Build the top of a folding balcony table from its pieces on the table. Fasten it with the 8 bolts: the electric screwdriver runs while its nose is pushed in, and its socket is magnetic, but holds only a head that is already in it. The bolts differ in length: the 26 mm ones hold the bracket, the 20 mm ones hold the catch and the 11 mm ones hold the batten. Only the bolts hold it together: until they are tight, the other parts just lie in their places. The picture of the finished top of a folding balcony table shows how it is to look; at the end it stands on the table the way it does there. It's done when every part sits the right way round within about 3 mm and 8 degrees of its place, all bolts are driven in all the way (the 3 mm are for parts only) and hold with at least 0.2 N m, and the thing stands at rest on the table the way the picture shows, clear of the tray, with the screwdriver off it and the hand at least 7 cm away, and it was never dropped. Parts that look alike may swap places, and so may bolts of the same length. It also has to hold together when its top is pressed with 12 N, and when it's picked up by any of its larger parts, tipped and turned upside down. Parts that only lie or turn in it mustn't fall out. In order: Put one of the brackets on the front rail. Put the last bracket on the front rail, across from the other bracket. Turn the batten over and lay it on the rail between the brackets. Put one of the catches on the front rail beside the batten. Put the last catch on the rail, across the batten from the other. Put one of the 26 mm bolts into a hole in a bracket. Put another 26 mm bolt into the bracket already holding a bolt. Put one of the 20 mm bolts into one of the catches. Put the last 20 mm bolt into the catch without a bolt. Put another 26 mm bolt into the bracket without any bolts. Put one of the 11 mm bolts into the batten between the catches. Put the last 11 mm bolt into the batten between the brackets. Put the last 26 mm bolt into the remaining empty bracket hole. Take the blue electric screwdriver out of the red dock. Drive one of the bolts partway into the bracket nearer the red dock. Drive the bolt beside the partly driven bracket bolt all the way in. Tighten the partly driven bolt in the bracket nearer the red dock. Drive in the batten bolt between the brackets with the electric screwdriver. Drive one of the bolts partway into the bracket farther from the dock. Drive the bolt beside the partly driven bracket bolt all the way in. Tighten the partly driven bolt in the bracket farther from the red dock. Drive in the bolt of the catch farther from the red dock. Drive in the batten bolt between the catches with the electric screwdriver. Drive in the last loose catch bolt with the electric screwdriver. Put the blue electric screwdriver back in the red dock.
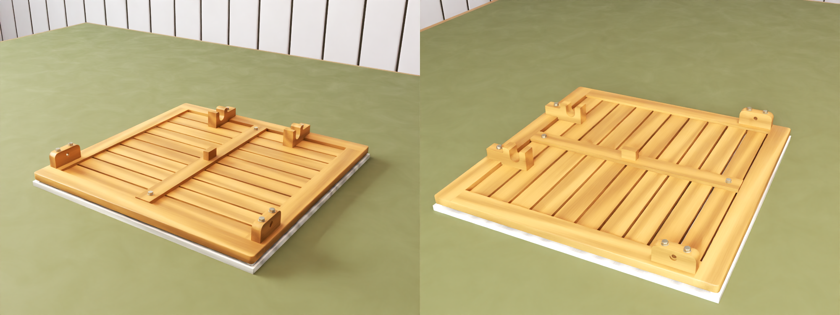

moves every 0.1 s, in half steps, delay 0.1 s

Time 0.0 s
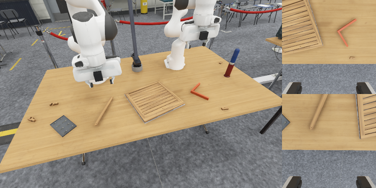C541 R446599385500600499597500523080e403512492 L569582442500600500597500523080e568510560

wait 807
L500500500500500500475
L504506498500508500500
L510514495502518500500
L521528488504536502500
L530540481506554501500
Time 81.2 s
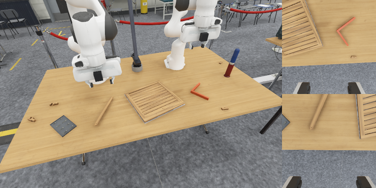C541 R446599385500600499597500523080e403512492 L570584441500600501599500514055e569510559

L534548480506562503500
L534550482506564503500
L534552480506564503500
L534556477507568505500
L536556474505570508500
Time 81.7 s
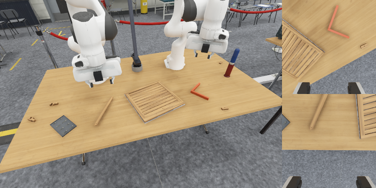C541 R446599385500600499597500523080e403512492 L579597436499600508590504457055e572510548

L536554476505570508500
L534554480507568507500
L536554480505568508500
L538554478505568510500
L538554478505568512500
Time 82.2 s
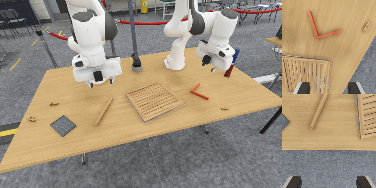C541 R446599385500600499597500523080e403512493 L588611430499599514546513412055e574512533

L536552478505566512500
L534550480505564512500
L534550480505564514500
L536552480505566514500
L536556478504568516500
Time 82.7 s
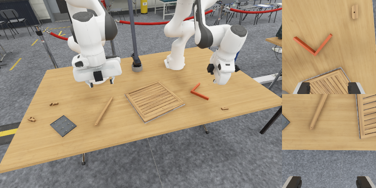C541 R446599385500600499597500523080e403512493 L598625424498598521486520403055e576516518

L532558477504568516500
L534556479506566518500
L534554479506566518500
L538552480504566520500
L536554482504568520500
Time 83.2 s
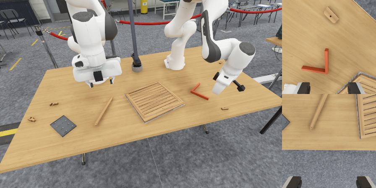C541 R446599385500600499597500523080e403512493 L607639418497596527429518432055e581525503

L538554482504566522500
L536556480504564522500
L538554480504554520500
L534554479501542514500
L534556479501524508500
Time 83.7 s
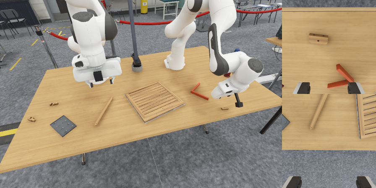C541 R446599385500600499597500523080e403512492 L616653413496594533402503482055e589536492

L534560479500510504500
L530554483
L521538488
L511518493
hold
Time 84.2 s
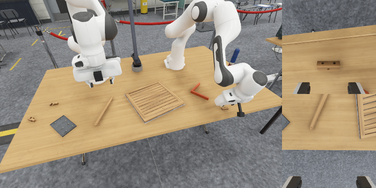C541 R446599385500600499597500523080e403512492 L623666408496594534401500490055e594548485

hold
hold
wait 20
L500502500
L500506500
L498512500500502500500
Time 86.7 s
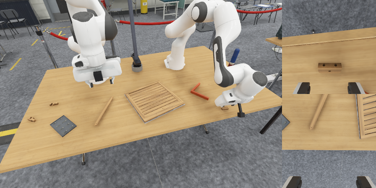C541 R446599385500600499597500523080e403512492 L624666408497594534401500489055e595548484

L498518500
L498524500e495514490
L500526500
L498524498
L500516498
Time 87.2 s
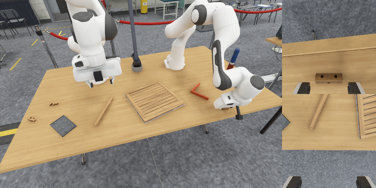C541 R446599385500600499597500523080e403512492 L623672408497594534400500490055e594551482

L500512500
hold
L500502500
hold
L498500500500500500460
L500500500500500500460
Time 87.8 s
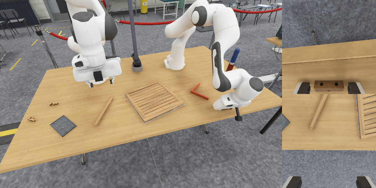C541 R446599385500600499597500523080e403512492 L623674408497594534400500490055e595553482

L500500500500500500460
L500500500500500500460
L500500500500500500490
L500500500500500500490
L500500500500500500490
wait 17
R502502502500500498460 L500498500
R515506507501500494460 L500490500
R532514515503498486460 L496478500
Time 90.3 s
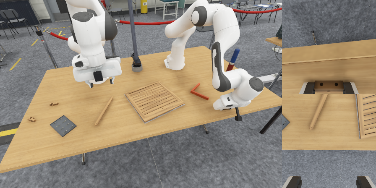C541 R446599385500600499597500523080e403512493 L623674408497594534400500490040e595553482

R555528527505496473460 L488462499
R570538537506496463462 L474448501
R581544544506496459500 L456434502
R583544546506496457500 L442430504
R587546546508494457500 L434434503500498502500
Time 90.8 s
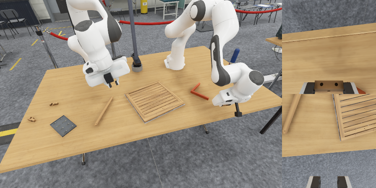C541 R460606393524597504593475526022e404512493 L618663409497594533401500490040e592545486

R587546544508494457500 L430444505498490504500
R585544542508494457500 L418456506493476509500
R582542540506496459500 L404468508491466513500
R584540540506496459500 L398478508489458515500
R589542541508496459500 L396484506490456517500e477468528
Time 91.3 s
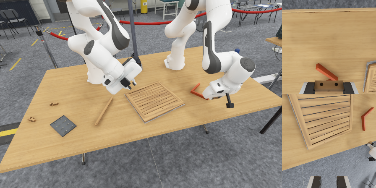C541 R482618404558581512576441527022e409514487 L598649410488595528403495475040e586534494

R586542540506496461500 L396484504492454521500
R580544534505498467500 L396484504494452523500
R569542525504498480500 L396484506496454524500
R556542518 L396484506498456524500
R541530512500500496500 L396484506503456528500
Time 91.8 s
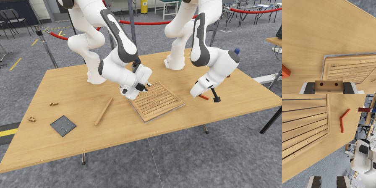C541 R503629413578560518555421526022e416519477 L571645412463592512424477439040e581527501

R525520508 L394482507505456530500
R510508501 L396482506505458530500
R504504502 L398484506507460529500
L396484504509460531500
L392484505512460535500
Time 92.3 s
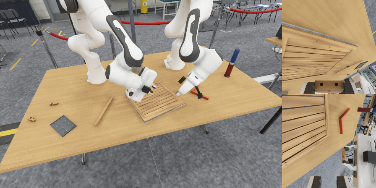C541 R509634415579559518554420526022e420522473 L544641414439579496460465415040e577523505

L394486505512466535500
L408490505513470531500
L428492507511478525500
L452492505506486518500
L476496502503494510500
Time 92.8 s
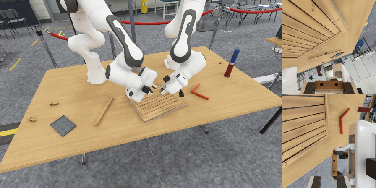C541 R509634415579559518554420526022e420522473 L519637415423561483497469405040e574524504

hold
hold
hold
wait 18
R506502501
R512504501
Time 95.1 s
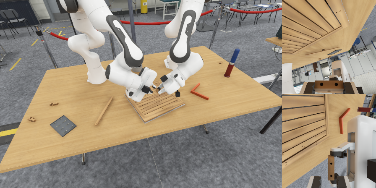C541 R509634415579559518554420526022e420522473 L516637416421558482501471404040e573524504

R520508504
R522510502
R519510504
R512508503500502500500
R508504501
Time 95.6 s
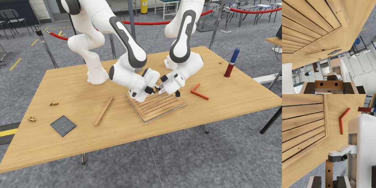C541 R514636415579559519554420526022e422524471 L516637416421558482501471404040e573524504

R504504502
hold
hold
R500500500500500500478
hold
hold
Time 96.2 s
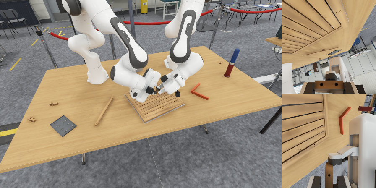C541 R515636416579559518554420526022e423524471 L516637416421558482501471404040e573524504

hold
hold
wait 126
L500500500500500500515
hold
hold
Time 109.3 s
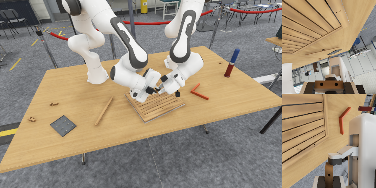C541 R515636416579559518554420526010e423524471 L516637416421558482501471404041e573524504

hold
L502498502
L508494503
L521486506
L535480513500502498500
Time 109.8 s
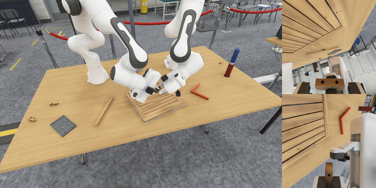C541 R515636416579559518554420526010e423524471 L517636416421558482501471404055e574523504

R496502504500500504500 L549478527500504496500
R487506509501498510500 L559484550501506494500
R470510519500494520500 L567490568501508492500
R445522532501490534500 L570496573501510492500
R428528543501486546500 L568496574501510492500
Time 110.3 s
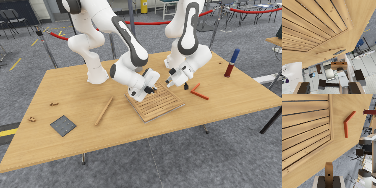C541 R510638418572566520561426527010e422523472 L531632428423562485495471405055e573517516

R420534548501484554500 L568490580503512490500
R421532550499484554500 L567484584503512490500
R418534548499484554500 L563484586501512490500
R416532547501484554500 L563482586501512490500
R410534549502484558500 L563478586503512490500
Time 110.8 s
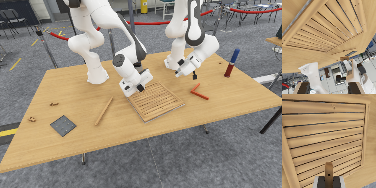C541 R490646430532591527584459536010e420519481 L548629449428569492483472405055e570511534

R410534549502484556500 L565476588503512490500
R418536546501484550500 L563476588503512490500
R432536539502486540500 L561476586503512490500
R449540529501492528500 L557478585503512492500
R464544520500496516500 L557478583503512492500
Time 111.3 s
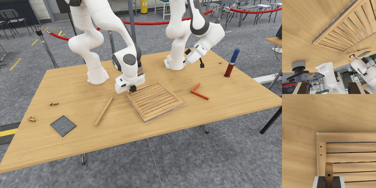C541 R470655442489595530588496547010e420518484 L565623471434575499472475407055e561511556

R473548515 L561478586503510490500
R483544512 L563476588503512490500
R491532507500500500500 L565476588503512490500
R494520505 L567480586503512490500
L569486584503512490500
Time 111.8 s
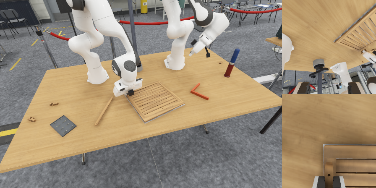C541 R465666445484594530588500548010e425521479 L581617493441580505462478410055e550516573

L569490584503512490500e465516508
L573492583503512490500
L577494583503512490500
L580500578503512490500
L584506574503512490500e507488471
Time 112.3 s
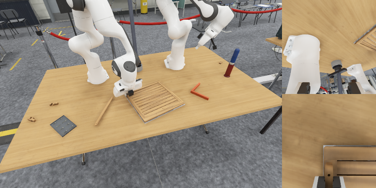C541 R465666445484594529588500548010e425521479 L600615515448585511452482414055e542520577

L587514568505512489500
L587520562505512487500
L582526554503512488500
L579530548503510490500
L583538546503510490500e562474456
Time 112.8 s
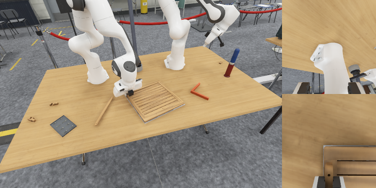C541 R465666445484594529588500548010e425521479 L621619531457589517443488419055e548516569

L589546543503510490500
L591552541501510490500
L590556537501510490500
L590560535501510488500
L590564533503510488500
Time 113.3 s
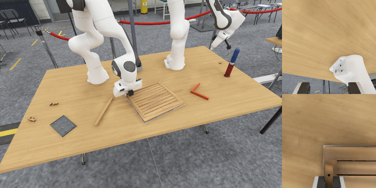C541 R465666445484594529588500548010e425521479 L644632541465591521435492424055e569510558

L589566527501508490500
L589566523501508490500
L584564520501508490500
L578562518501508492500
L573566523501506492500e590538477
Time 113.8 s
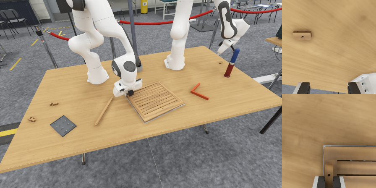C541 R465666445484594529588500548010e425521479 L666648547473593524430498429055e595513545

L563568526501504494500e586540497
L547568525500502496500
R500500500 L534558521e561536506
L522546518
L515530511
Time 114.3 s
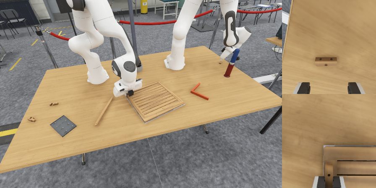C541 R465666445484594529588500548010e425522478 L678664553476594525428500430055e616523543

hold
hold
L502500500
hold
hold
hold
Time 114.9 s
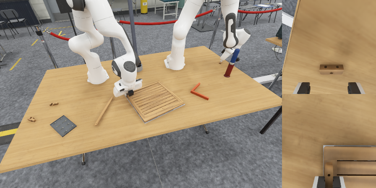C541 R465666445484594529588500548010e425522478 L680667554476594525428500431055e619526543

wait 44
R500502500
R500504502
R502506502
R502506502
R500506500
R500506500
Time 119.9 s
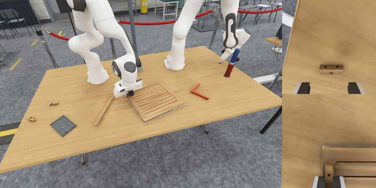C541 R465667445484594529588500548010e426522478 L680667554476594525428500431055e619526543

R500506500
R500506500
hold
R500504500
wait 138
R498504500500500500514
